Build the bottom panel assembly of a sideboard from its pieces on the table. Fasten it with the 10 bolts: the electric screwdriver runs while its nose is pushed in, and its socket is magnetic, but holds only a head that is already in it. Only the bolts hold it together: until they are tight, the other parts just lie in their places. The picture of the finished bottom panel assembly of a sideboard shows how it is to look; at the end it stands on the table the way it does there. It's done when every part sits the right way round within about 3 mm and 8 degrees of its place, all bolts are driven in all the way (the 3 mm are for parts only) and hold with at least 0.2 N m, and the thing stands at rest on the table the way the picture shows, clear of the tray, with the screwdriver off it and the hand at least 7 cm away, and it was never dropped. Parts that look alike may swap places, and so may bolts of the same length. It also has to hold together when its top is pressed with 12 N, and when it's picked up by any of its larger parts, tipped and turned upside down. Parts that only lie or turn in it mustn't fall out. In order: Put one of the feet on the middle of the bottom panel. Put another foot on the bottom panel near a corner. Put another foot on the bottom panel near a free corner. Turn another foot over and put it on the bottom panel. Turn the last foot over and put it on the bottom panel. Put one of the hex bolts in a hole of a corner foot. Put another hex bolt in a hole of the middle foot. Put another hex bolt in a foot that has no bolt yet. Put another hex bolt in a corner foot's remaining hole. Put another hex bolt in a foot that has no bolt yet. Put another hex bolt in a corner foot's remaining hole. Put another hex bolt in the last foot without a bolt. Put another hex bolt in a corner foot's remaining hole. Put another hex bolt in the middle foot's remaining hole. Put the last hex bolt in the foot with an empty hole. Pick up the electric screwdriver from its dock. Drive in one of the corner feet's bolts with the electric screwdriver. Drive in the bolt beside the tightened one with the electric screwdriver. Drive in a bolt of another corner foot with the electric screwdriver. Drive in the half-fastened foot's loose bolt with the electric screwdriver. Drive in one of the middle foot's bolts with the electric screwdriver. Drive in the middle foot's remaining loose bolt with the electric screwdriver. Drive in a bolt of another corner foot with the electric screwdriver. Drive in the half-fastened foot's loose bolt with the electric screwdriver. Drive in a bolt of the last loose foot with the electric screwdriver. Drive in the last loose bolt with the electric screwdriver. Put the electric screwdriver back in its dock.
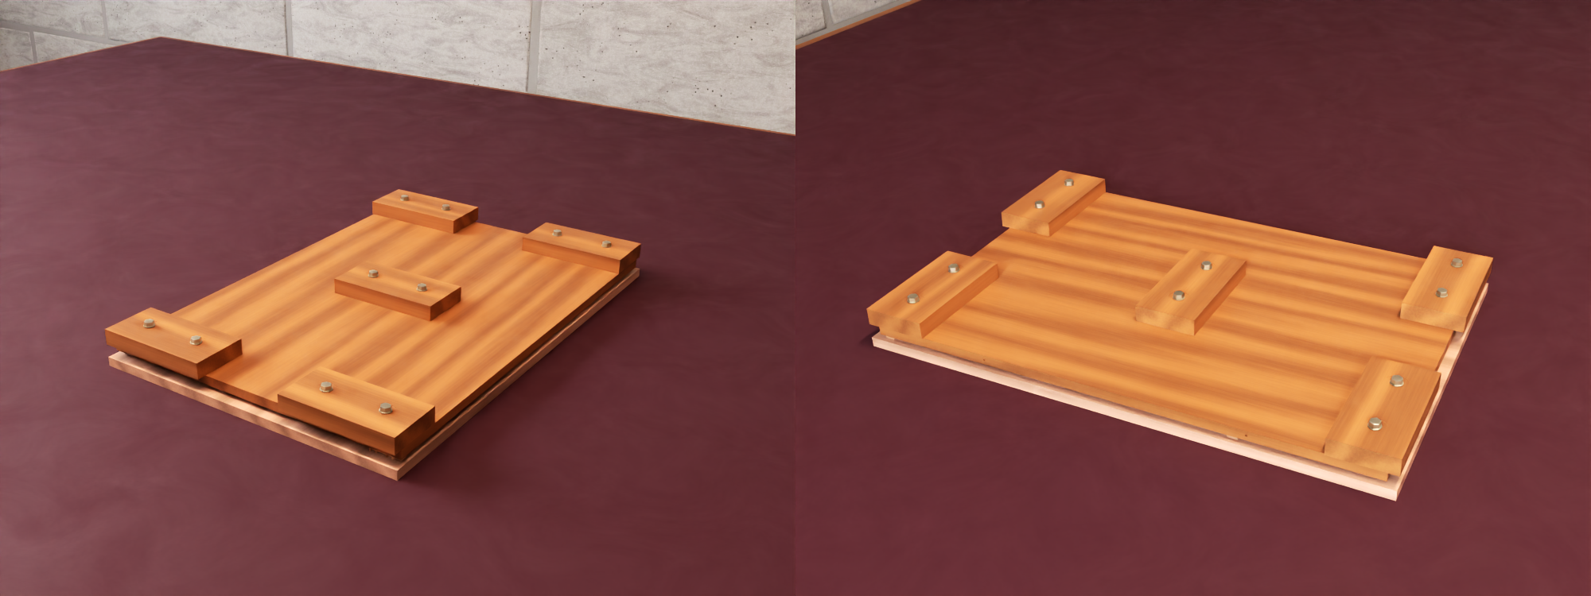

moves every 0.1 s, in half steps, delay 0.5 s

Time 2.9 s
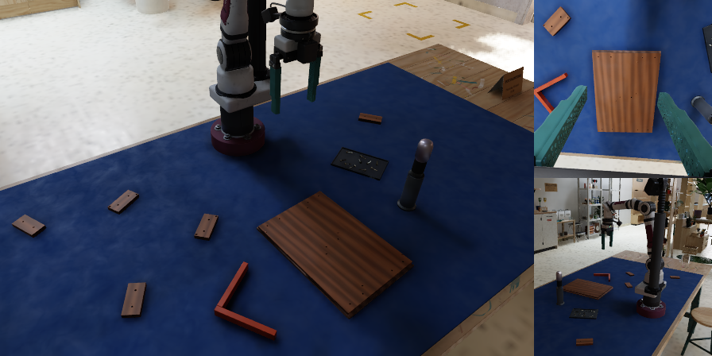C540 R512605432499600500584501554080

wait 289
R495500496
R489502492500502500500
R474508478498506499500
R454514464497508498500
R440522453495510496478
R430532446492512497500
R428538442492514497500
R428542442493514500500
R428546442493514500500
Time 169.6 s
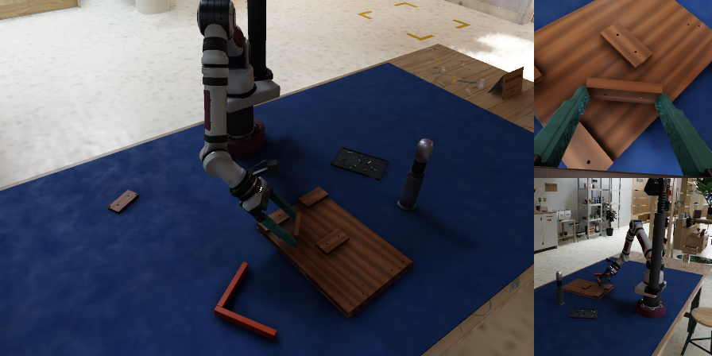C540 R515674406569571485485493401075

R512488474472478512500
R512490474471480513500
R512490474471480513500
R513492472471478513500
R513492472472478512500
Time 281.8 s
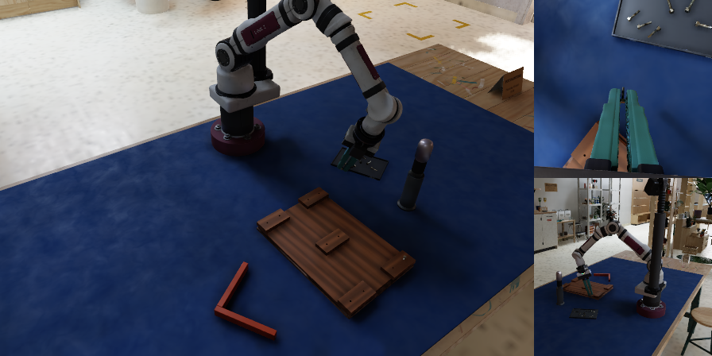C540 R549669457480592532589531468006

R478490422459492505500
R484492421460490503500
R491494424461488499500
R500498426461486496500
R509508430463486493500
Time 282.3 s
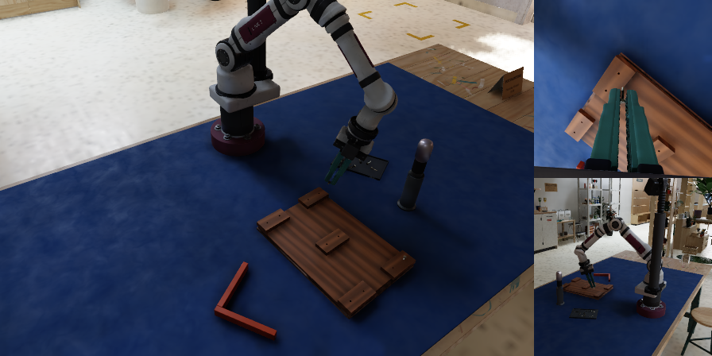C540 R538665438468595501587530462006

R516518435465484490500
R523530442468482486500
R526540455473482485500
R522540469482486487500
R515530483490492493500
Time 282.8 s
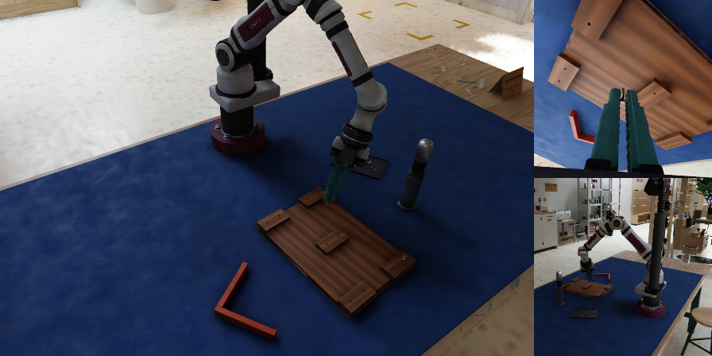C540 R536664419470589467591517462006

R508516493495496496500
hold
hold
hold
hold
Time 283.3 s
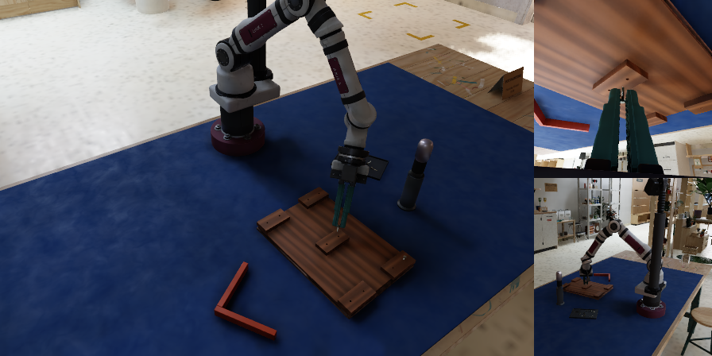C540 R541672408484582446596500472006

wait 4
R499502502
R499504502500500497500
R499504502
R500504500
R500506500
R500506500
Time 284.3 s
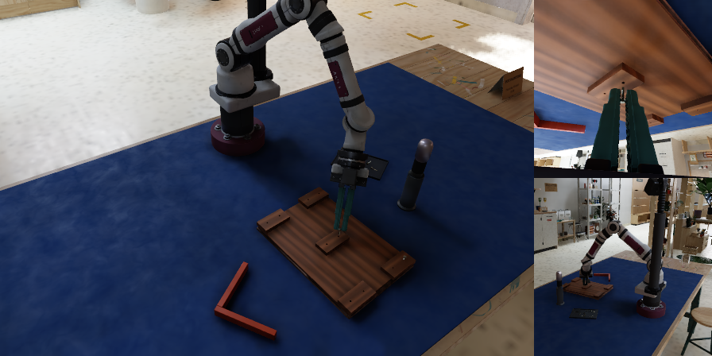C540 R541673407485582444596499473006

R500506500
hold
R502506501
R502508501
R500500500
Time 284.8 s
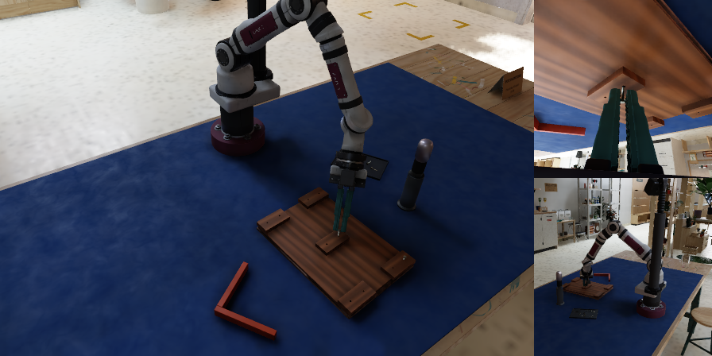C540 R541675408486582444596498473006

hold
hold
hold
hold
hold
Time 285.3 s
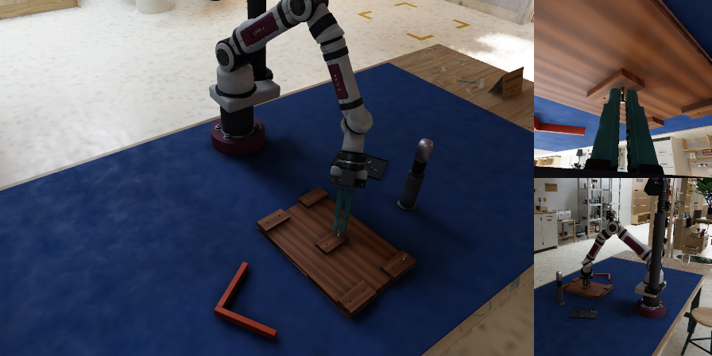C540 R541675407486581443596498473006

R500498500
R500496500
R500494500
R500494500
R500496500
R500498500
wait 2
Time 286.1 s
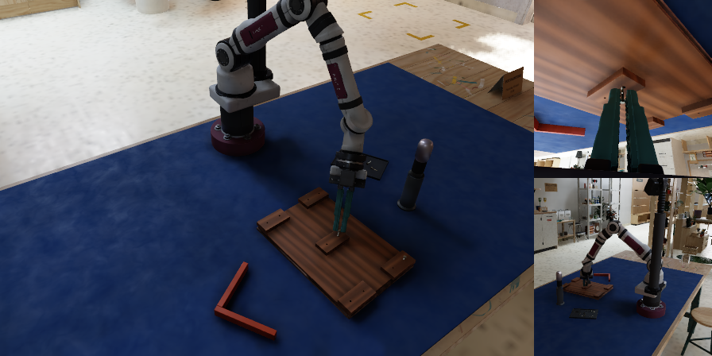C540 R541675408486582444596498473006

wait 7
R500502500
R500504500500500497500
R503504500
R503504500500500497500
hold
R500504500
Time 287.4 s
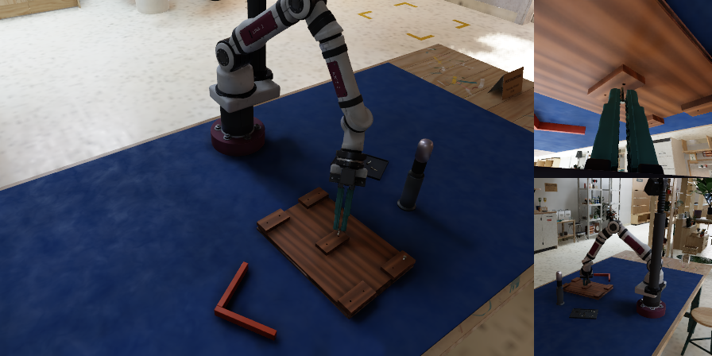C540 R541674407486582444596498473006

R500506500
R500506500
R500506500
R500506500
R500506500
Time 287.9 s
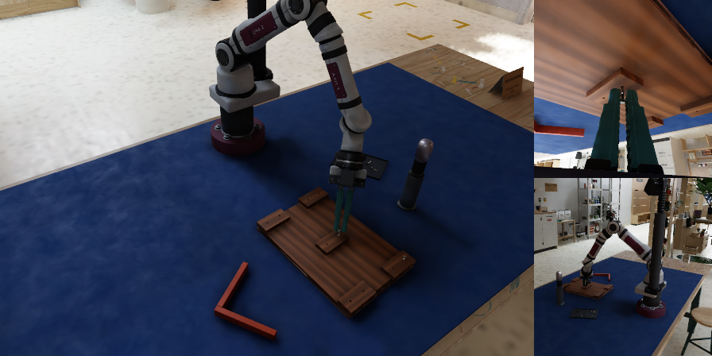C540 R541675407488582444596496473006

R500504500
hold
R500500500500500500515
R500500500500500500506
hold
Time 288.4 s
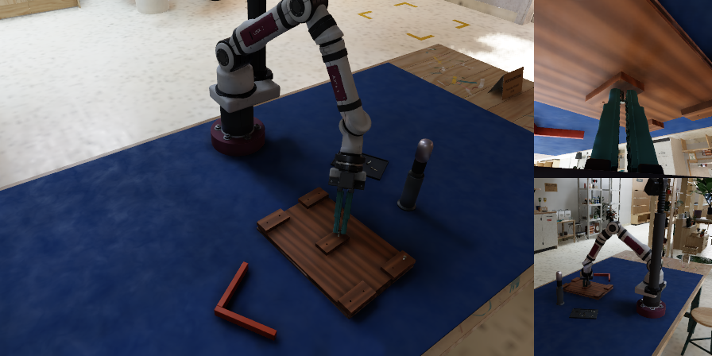C540 R541676407488582444596496473006

hold
hold
hold
hold
hold
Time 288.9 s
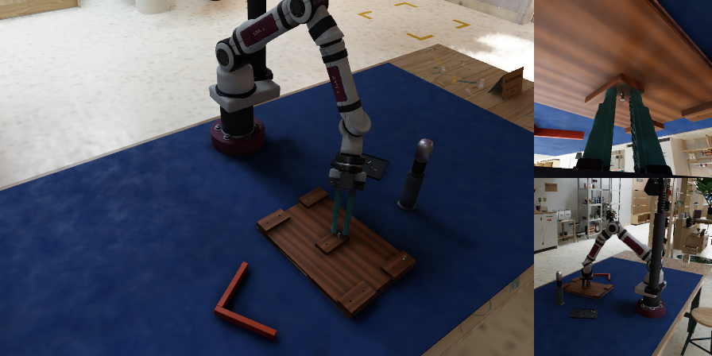C540 R541677407488582444596496473016

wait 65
R500492500
R500482500
R500480503502498501500
R502486507503496502500
R509488522506490505500
R517486537511482508497
R522484551513474512507
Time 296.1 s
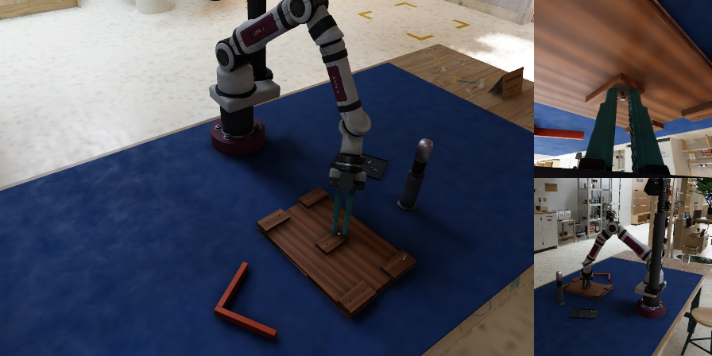C540 R541676407488582444596496473012

R526488559517470515500
R526492563519468514500
R526494563521468513500
R526496563519466511500
R523498564517466510500
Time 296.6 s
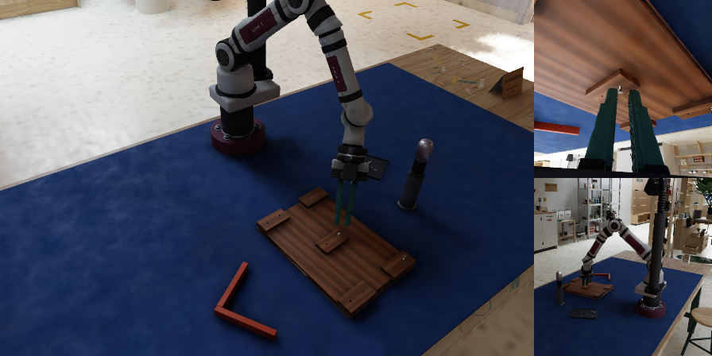C540 R543672410489583446598499478012

R522498565517464510500
R523498567517464510500
R523500567517464510500
R523500567517464507500
R522502565515464506500
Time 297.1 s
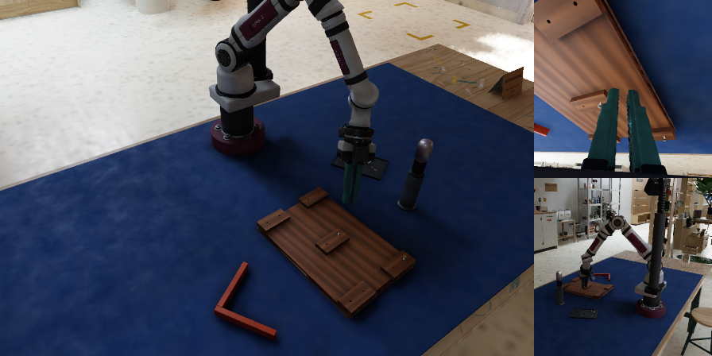C540 R549669426492589456599512506009

R519502566515464506500
R518502567516462505500
R518504567515462503500
R516504566513462502500
R516504566513462502500
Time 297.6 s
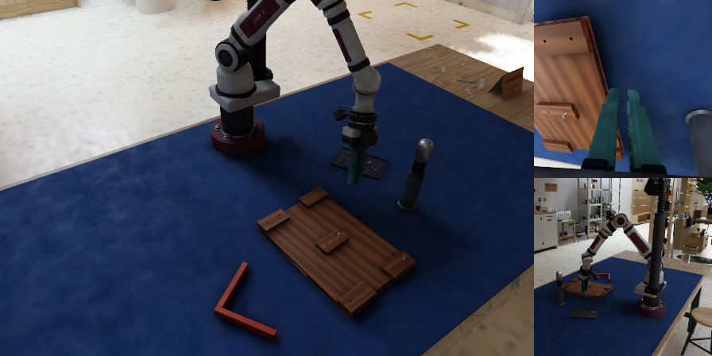C540 R556669444497594467589518542009

R514506565513462502500
R513508564513462502500
R513508564512462501500
R512510565511460498500
R509514566511460498500
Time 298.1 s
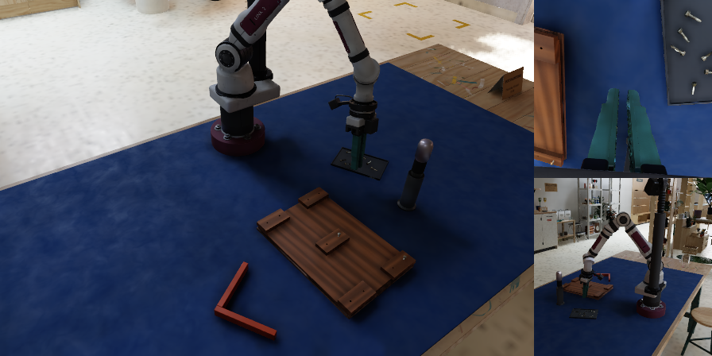C540 R560669461501597478570515570009

R507516565511462498500
R507518562510462497500
R507520558508464496500
R505518544507472498500
R503512527506482499500
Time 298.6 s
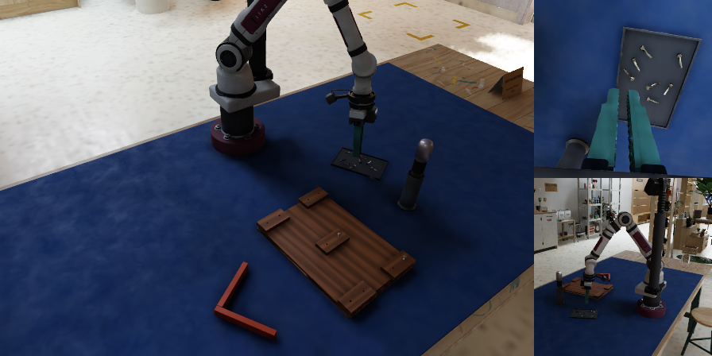C540 R563671476505599487545509589009

R501506516
hold
hold
hold
hold
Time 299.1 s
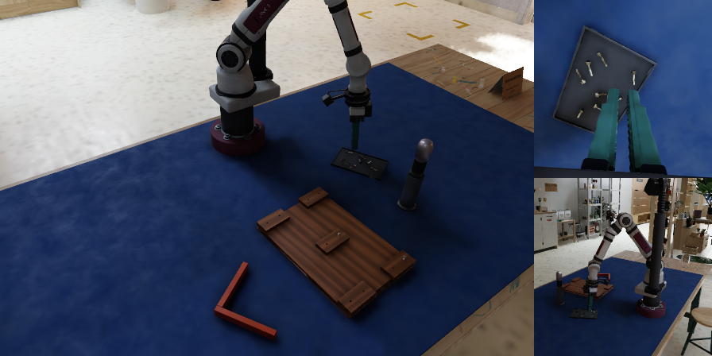C540 R565675492510599496514502599009

hold
hold
hold
hold
hold
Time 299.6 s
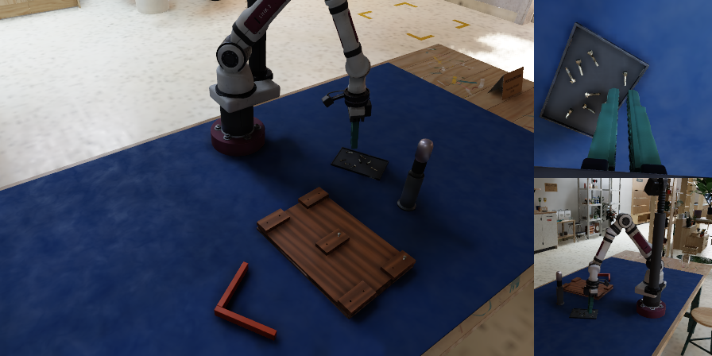C540 R565676494510599499508500600009

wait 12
R500502500500498500500
R497504500
R493508500500496500500
R484516501500494500500
R480522503500494500500
R480524503500494500500
R483520503500494500500
R489516502
R494512501500498500500
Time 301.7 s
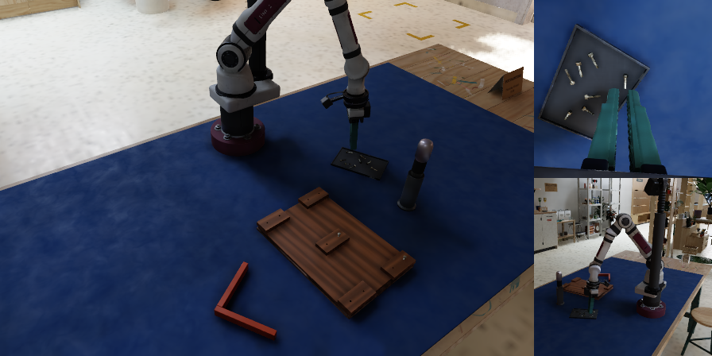C540 R564677494510599499507500600009

R498508499
R498504499
R500502500
R500502500500500500491
hold
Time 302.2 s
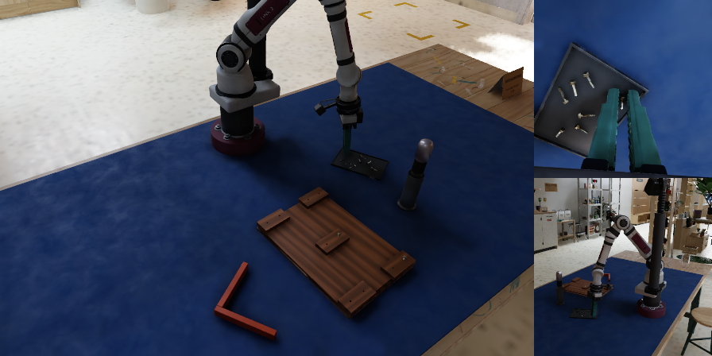C540 R560683495510599500502500600009

hold
hold
hold
hold
hold
hold
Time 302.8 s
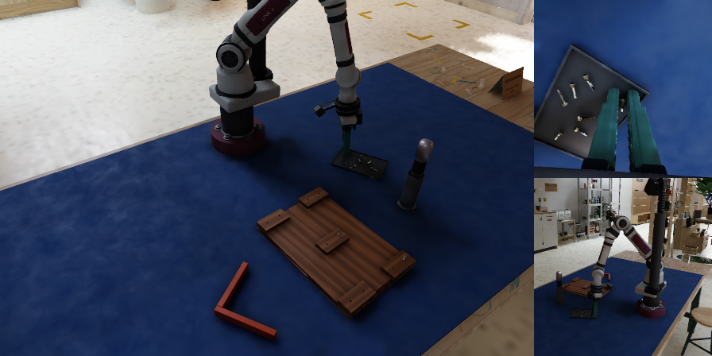C540 R560683495511599500501500600009

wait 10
R500498500
R500488500
R498482499499500502500
R498482496499498504500
R495480486501492513500
R489474475500486520500
R483470465498484526500
R480470460496482532500
R478472459495480534500
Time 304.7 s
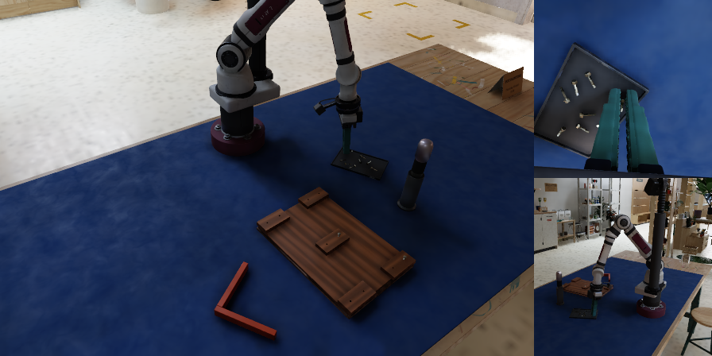C540 R560681495510599499501500600006

R476476458494478532500
R478480459492480534500
R478482459491480533500
R480482460489480532500
R480486460489478532500
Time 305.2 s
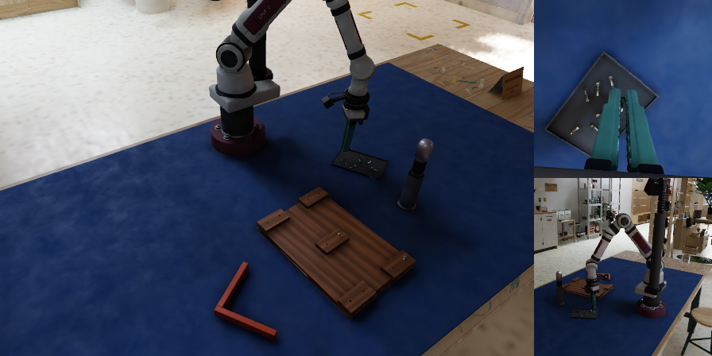C540 R557675489495600500492500600006

R480488460488478533500
R480490460486480532500
R478490459485480531500
R478492459485478531500
R478496459483478530500
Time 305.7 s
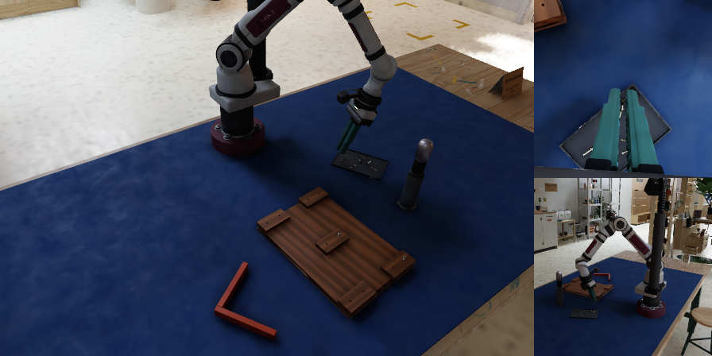C540 R551669478465593490472500596006

R478498459482478529500
R479498457482478529500
R478500459480478527500
R480504460480478527500
R480506460478478526500
